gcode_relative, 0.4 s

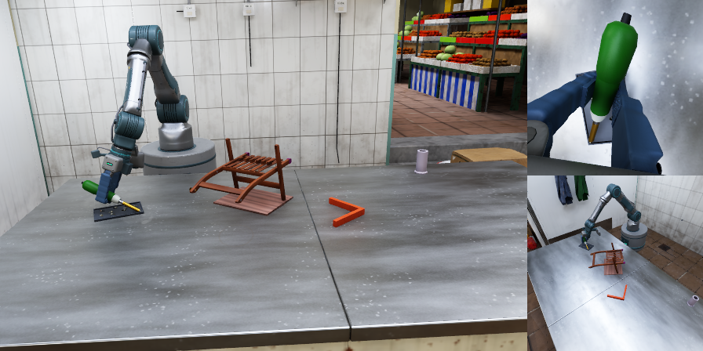R 635 -139 41, 16 -38 -91, -97 10 -22, 25. Base. Camera 1924 324 534, -95 3 -32, 5 100 -3

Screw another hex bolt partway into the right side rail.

G91 G1 X0.4 Y-0.2 Z-0.2 A-0.1 B-0.8 C0.5 S0.0
